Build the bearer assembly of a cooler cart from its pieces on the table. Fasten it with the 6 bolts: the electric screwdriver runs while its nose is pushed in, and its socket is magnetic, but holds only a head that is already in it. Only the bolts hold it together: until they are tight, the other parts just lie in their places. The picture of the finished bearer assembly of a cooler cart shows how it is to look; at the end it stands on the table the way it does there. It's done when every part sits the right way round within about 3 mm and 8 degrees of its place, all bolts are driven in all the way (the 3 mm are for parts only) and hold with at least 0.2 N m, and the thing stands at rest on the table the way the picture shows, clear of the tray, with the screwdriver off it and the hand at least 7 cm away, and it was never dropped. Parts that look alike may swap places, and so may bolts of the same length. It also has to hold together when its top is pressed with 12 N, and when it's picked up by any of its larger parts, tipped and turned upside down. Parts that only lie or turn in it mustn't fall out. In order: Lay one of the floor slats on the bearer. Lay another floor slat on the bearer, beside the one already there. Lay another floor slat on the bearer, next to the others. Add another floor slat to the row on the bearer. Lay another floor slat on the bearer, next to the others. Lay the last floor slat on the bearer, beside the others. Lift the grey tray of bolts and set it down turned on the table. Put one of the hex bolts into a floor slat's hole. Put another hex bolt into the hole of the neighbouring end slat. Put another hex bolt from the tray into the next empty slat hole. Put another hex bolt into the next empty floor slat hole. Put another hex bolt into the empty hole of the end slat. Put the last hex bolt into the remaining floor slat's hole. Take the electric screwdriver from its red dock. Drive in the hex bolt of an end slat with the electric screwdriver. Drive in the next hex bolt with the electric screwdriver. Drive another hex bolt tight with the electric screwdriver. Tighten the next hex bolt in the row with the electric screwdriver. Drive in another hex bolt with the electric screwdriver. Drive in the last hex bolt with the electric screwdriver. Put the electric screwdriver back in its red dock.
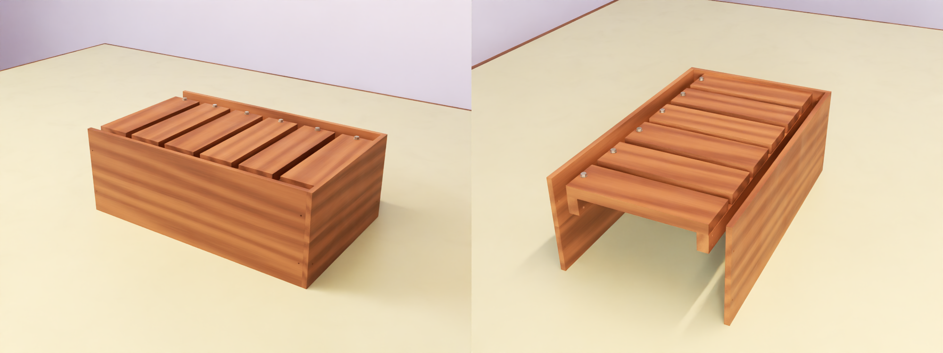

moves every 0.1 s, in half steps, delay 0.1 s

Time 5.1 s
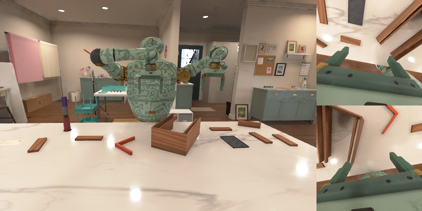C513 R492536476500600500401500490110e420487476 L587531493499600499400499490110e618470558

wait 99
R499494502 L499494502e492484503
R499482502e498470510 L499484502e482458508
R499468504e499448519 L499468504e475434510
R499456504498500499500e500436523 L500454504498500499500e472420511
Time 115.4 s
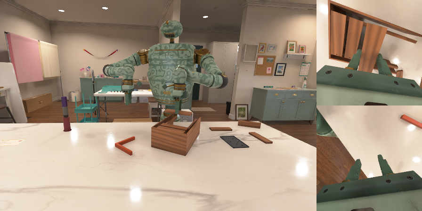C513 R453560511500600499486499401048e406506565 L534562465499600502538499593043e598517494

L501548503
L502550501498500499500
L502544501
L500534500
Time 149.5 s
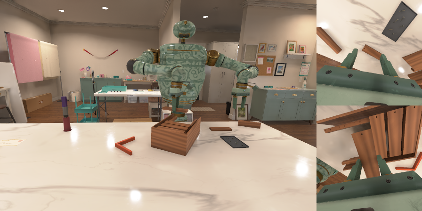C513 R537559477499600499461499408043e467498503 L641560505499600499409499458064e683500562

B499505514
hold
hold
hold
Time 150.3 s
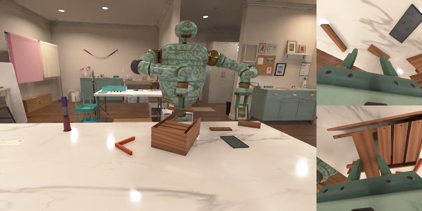C513 R538559477500600499462499407043e471498501 L642559507499600499410499456064e685500566

hold
hold
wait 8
R499504502
R501512503
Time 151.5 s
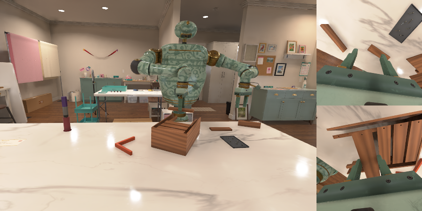C513 R538559477500600499462499407043e471498501 L642559507499600499410499456064e685500566

R501524503
R503538503
R502546505
R502548505
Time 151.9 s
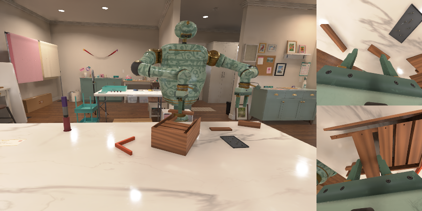C513 R539567477500600500462499407043e472502502 L642559507499600499410499456064e685500566

R499542502
R500534500
R499526497
R497520497
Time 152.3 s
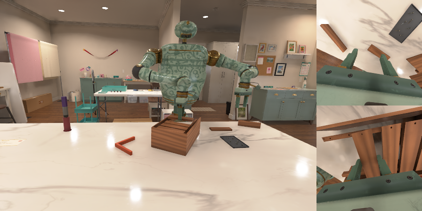C513 R539574477500600500462500407043e473507504 L642559507499600499410499456064e685500566

R497514497
R498508499
R500504500
hold
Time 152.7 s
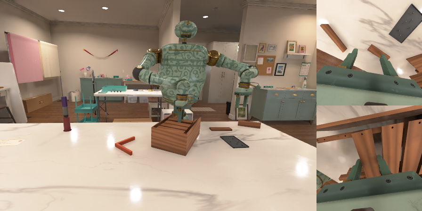C513 R539577477500600499462499407043e473508504 L642559507499600499410499456064e685500566

hold
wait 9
R499498502500500500514
R499498502500500500505
hold
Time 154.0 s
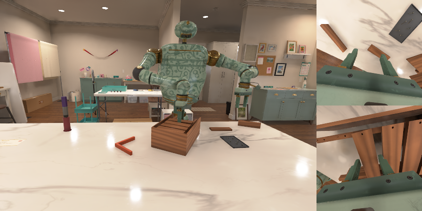C513 R538577477500600499462499407048e473508504 L642559507499600499410499456064e685500566

R500500500
R500500500497500501500
R500496500492500503500
R499494502483500506500
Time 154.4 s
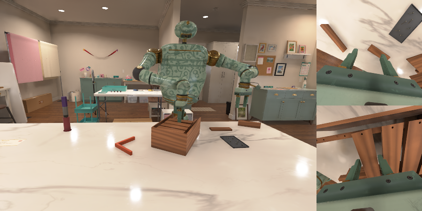C513 R539577476498600495462495408048e473508504 L642559507499600499410499456064e685500566

R499490502474500511500
R500488500472502513500
R500492496477506510500
R498496495485508505500
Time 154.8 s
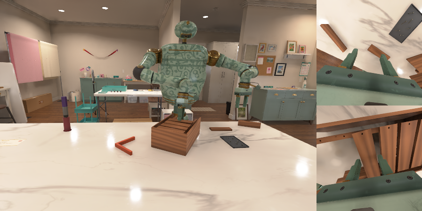C513 R539575476490597478461476411048e474507503 L642559507499600499410499456064e685500566

R497498492493508502500
R496502494497508501500
R498504495
R499504497
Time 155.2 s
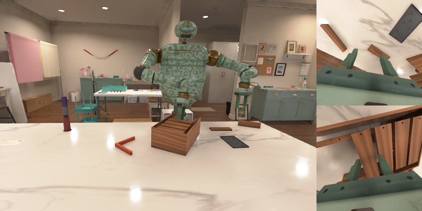C513 R538576475489596476457473414048e475507503 L642559507499600499410499456064e685500566

R498504499
R498502499
R500498500
R501488503
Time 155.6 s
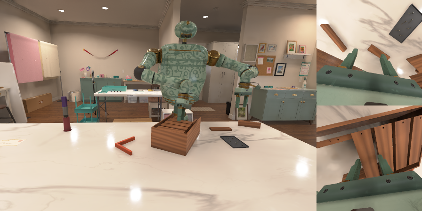C513 R538576475489596476457474413048e475507503 L642559507499600499410499456064e685500566

R501470503
R499460502
R499460502
R499470502
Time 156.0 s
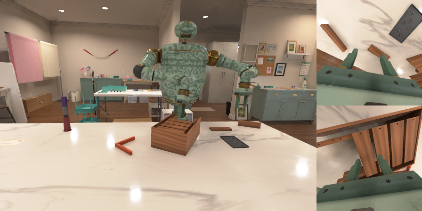C513 R538569475489596476457474413048e474504502 L642559507499600499410499456064e685500566

R500484500
hold
hold
hold
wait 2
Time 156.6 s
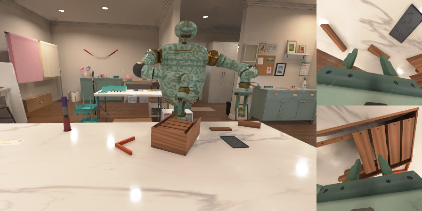C513 R538567475489596476457474414048e474502501 L642559507499600499410499456064e685500566

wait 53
R500498500
R497494501 L506504500500494500500
R495492502502502501500 L518512498500486500472
R486488508503506497500 L531522497500476500500
R473484513507510494500 L545532496500464500500
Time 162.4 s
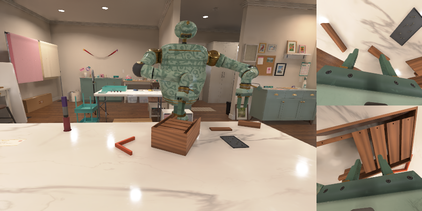C513 R537566476489597478455475414048e472501502 L646562506499600500415499448035e685500567

R455482521509514493500 L559542493500452500500
R442484529514518491500 L569552493500444500500
R434486532517522489500 L571554493498444499500
R431486533518524488500 L564552495498450499500
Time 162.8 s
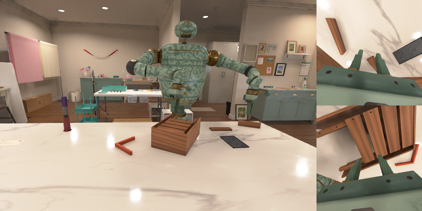C513 R525562481493599487443486419048e459498506 L660573504499600500441499420036e685501570

R436488533517522489500 L551546496498460499500
R444490530516520493500 L536536495498470499500
R460494521510514495500 L520524497500482500500
R473496513508508497500 L509516499
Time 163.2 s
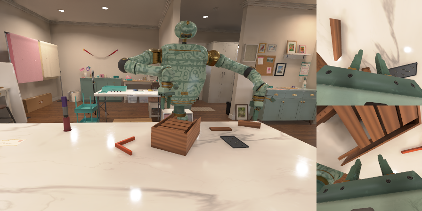C513 R513560487499600498432498427048e447496512 L668581503499600500461500408036e684503570

R486498508 L502508501
R495498502502502501500 L500502500499500497500
hold
L499500502500500500500
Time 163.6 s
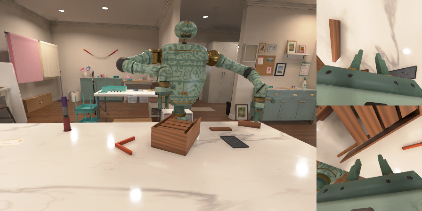C513 R512560487499600500430499428048e446495513 L668582503501600499461500408036e684504570

hold
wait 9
L502500505
L509502516
L518506531
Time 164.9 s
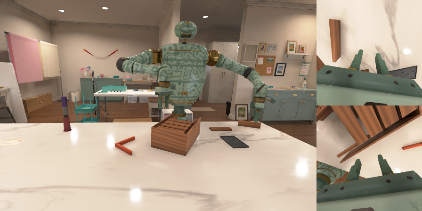C513 R512560487499600500431499428048e446495513 L669582504500600500461500408036e685503571

L529510548
L537516564
L544520579
L544524579
